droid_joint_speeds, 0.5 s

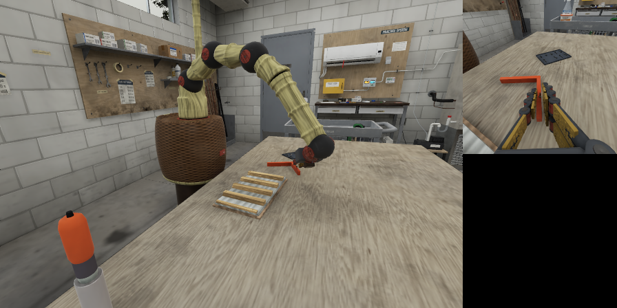R joints 19 62 26 54 39 87 26, 604 -16 809, -34 79 -51, 92 40 1, 12. Torso joints 261. Base. Camera 716 -966 1141, -41 86 -29, 91 42 -3

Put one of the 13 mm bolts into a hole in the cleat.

[-0.01, 0.03, 0.00, -0.02, -0.01, 0.00, -0.01, 0.91, 0.000, 0.000, 0.000, 0.000]
